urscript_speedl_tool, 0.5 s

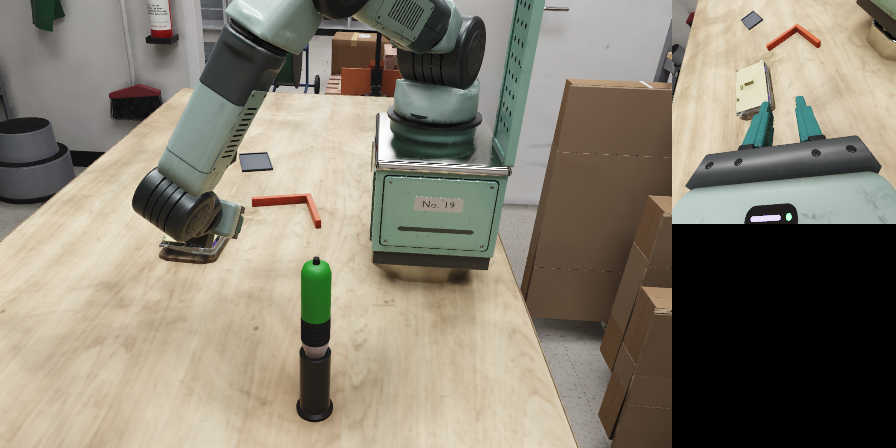R -167 428 797, 9 55 83, 97 14 -20, 33. Camera 563, 1 47 88, 100 -3 0

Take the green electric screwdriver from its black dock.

speedl(in_tool([-0.008, 0.124, -0.209, 0.15, -0.87, -0.02]), a=5)
rq_move(127)
